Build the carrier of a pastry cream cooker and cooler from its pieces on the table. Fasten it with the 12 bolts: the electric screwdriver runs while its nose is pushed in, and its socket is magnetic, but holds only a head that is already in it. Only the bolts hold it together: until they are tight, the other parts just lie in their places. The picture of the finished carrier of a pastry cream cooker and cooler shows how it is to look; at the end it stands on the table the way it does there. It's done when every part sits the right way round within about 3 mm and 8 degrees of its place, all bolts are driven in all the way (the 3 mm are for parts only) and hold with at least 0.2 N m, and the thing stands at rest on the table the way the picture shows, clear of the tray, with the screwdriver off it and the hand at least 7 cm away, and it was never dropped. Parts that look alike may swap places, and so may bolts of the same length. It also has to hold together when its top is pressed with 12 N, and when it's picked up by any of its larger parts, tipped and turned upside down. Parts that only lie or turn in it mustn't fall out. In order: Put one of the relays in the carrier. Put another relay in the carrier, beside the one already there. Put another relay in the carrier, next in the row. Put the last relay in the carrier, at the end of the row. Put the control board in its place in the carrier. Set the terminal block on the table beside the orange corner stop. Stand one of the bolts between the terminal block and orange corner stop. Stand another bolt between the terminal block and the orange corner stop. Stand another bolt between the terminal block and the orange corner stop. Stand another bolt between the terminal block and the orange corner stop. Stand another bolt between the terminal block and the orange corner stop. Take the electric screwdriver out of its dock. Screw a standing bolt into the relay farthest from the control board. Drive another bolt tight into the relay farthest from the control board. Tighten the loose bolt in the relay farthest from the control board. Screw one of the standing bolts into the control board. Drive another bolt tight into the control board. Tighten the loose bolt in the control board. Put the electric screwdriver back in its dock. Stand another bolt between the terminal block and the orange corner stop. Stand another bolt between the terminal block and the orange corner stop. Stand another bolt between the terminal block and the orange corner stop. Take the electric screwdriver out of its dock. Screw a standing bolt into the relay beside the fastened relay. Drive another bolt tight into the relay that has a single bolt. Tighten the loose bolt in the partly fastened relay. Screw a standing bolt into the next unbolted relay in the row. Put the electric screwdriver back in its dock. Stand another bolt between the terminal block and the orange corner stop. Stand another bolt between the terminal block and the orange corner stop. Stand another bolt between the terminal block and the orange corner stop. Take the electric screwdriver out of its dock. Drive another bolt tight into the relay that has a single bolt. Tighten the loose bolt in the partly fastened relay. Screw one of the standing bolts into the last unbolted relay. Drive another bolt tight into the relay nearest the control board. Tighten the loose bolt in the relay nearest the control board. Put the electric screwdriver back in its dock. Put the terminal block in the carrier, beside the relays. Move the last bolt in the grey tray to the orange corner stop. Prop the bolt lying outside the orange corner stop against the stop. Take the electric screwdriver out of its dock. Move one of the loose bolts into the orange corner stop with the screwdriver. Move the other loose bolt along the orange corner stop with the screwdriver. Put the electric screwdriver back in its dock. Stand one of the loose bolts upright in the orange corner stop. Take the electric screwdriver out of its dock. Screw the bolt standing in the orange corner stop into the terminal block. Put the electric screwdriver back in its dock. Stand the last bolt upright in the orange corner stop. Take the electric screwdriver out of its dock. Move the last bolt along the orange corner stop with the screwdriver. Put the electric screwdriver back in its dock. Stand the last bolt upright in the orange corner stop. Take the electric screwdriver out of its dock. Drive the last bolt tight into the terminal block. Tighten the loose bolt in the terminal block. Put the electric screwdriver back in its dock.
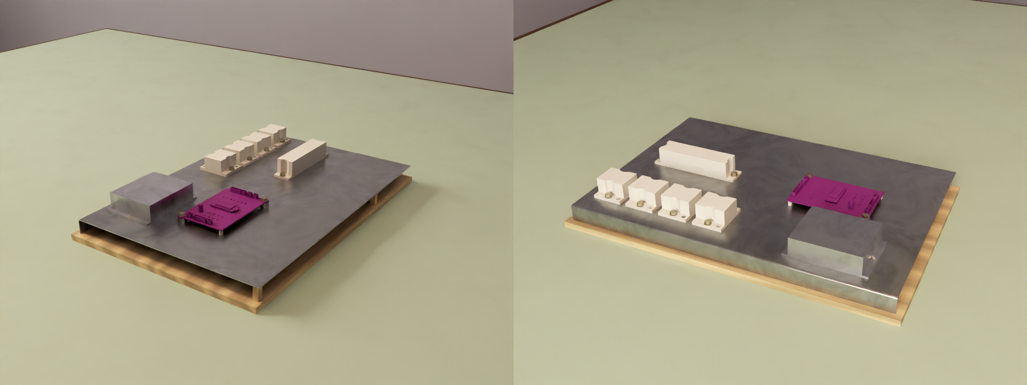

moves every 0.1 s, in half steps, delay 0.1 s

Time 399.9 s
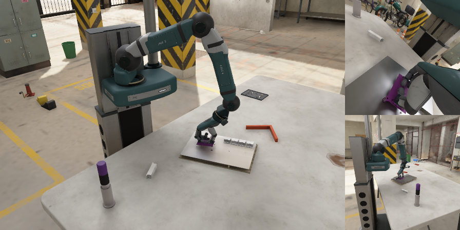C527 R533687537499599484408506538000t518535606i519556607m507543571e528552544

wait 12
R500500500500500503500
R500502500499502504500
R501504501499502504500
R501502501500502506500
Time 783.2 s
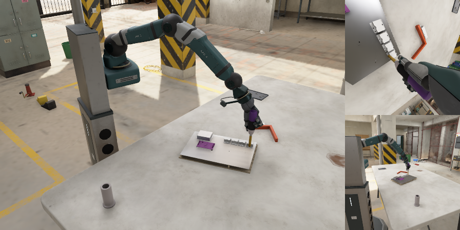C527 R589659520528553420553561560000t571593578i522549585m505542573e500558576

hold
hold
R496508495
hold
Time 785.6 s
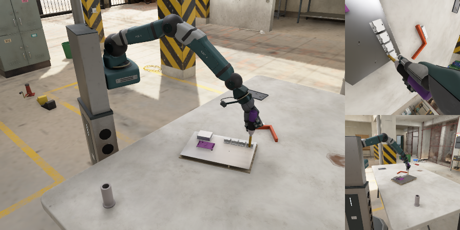C527 R589659520528554420553561560000t571593578i522549585m505541573e500558576

hold
hold
hold
R499498497
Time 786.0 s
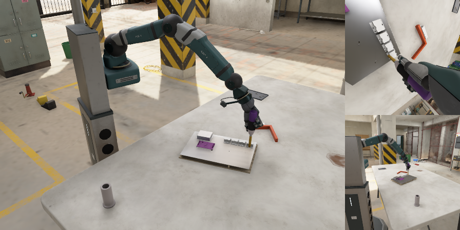C527 R589659520528553420553561560000t571593578i522549585m505541573e500558576

R500490500
R500486500i500498494
R500476500
R499468502
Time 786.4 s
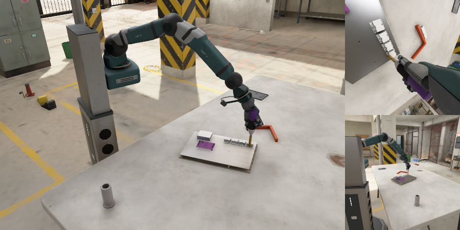C527 R589656520529553420553561559000t571593578i522549585m505541573e499556577

R497474501
R498480499
R500484500
R502488501
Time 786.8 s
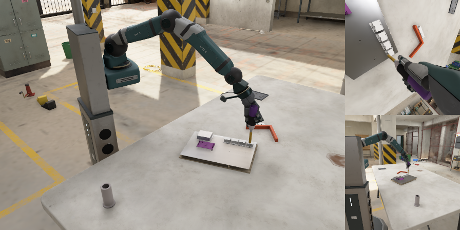C527 R589652520529553420553561559000t571593578i522549585m505541573e498553577

R501494503
hold
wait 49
R504498509
R512502531503496499500
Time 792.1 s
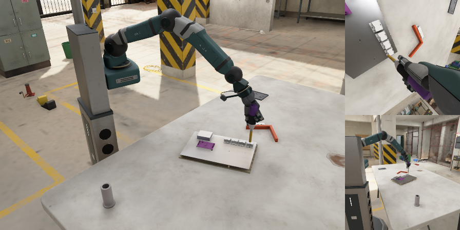C527 R589651520529553420553561559000t571593578i522549585m505541573e498552577

R516508546
R512516538501496498500
R507518523
R504510512
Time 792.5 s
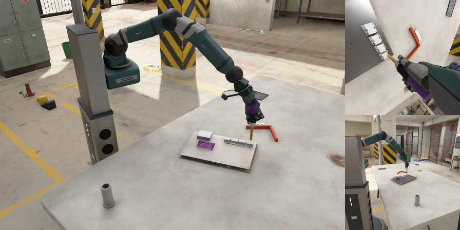C527 R592654527532553421552560561000t571593578i522549585m505541573e500554580

hold
hold
hold
hold
hold
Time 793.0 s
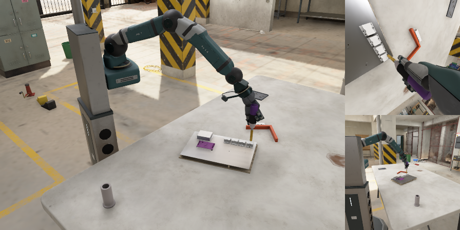C527 R592655528532553421552560561000t571593578i522549585m505541573e500554580

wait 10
R501500503
R501504503
R500506504
R500506504
R501506503
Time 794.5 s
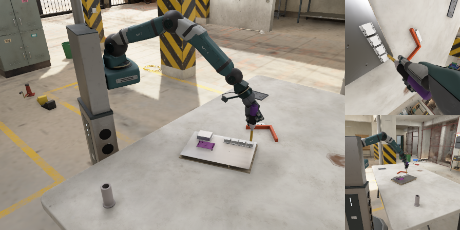C527 R592656528532553421552560561000t571593578i522549585m505541573e500555580

hold
hold
R501498503
R501500503
R502502501
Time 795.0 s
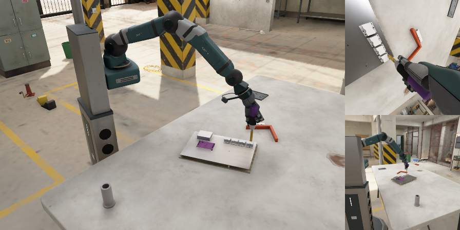C527 R592657528532553421552560561000t571593578i522549585m505541573e500555580

R500502500
R500502500
R500504500
R500506500
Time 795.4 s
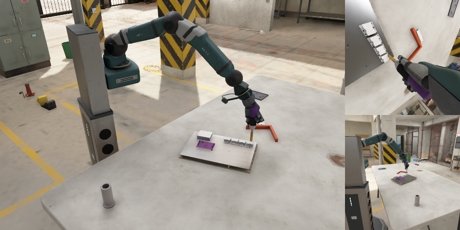C527 R592658527532553421552560561000t571593578i522548585m505541573e501556580

R498508499
R498510499
R498510499i500498494
hold
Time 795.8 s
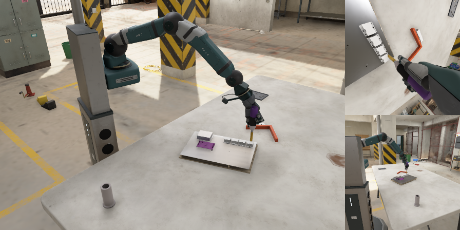C527 R592658528531553422552560561000t571593578i522548585m505541573e501557580

R498508499500500500500
hold
hold
Ri500498494
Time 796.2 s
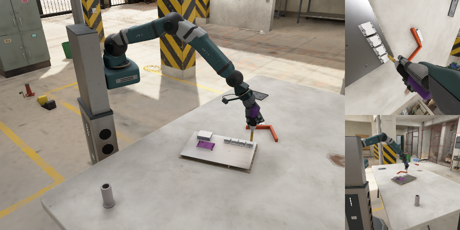C527 R593658528531553422552560561000t571593578i522548585m505541572e501557580

hold
hold
hold
hold
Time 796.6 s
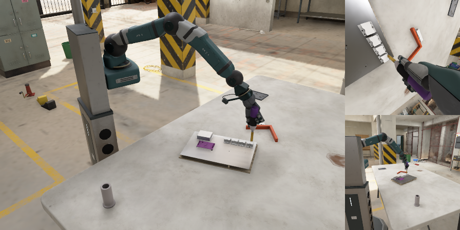C527 R593658528531553422552559561000t571593578i522548585m505541572e501557580

hold
hold
hold
hold
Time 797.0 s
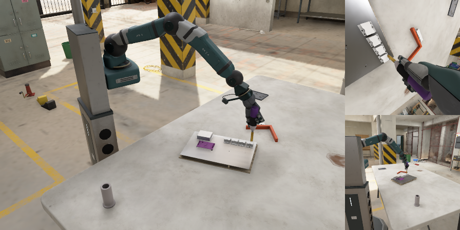C527 R593658528531553422552559561000t570593578i522548585m505541572e501557580

Ri500498494
hold
hold
hold
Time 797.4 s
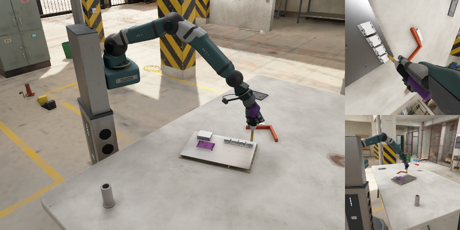C527 R593658528531553422552559561000t570593578i522548585m505541572e501557580

hold
R497504498
R498500499
R498500499
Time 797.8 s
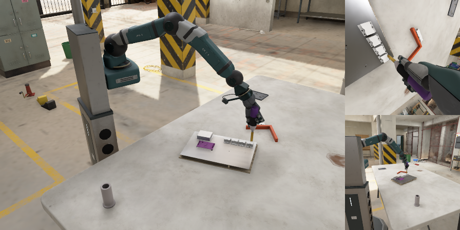C527 R593658528531553422552559561000t570593578i522547585m505541572e501557580

R499500497
R499498497
R498494499
R498484499
